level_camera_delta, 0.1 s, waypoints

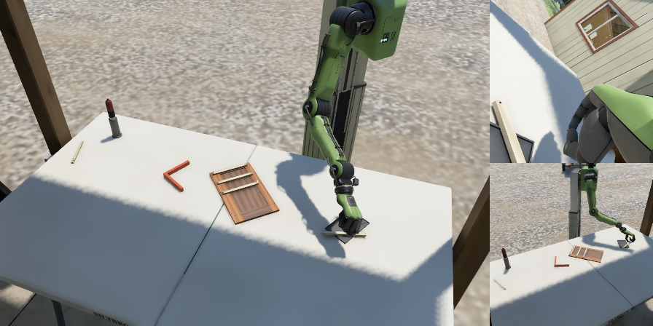R 342 1127 935, -26 89 -37, 42 -24 -88, 0, tips 17 39 106, 19 52 108, 6 44 68, -10 41 61. Base. Camera 1197, -1 65 76, 100 1 0

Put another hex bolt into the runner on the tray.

R507504504500493507501t500502500i500498499m500500500r500499500 B500500500
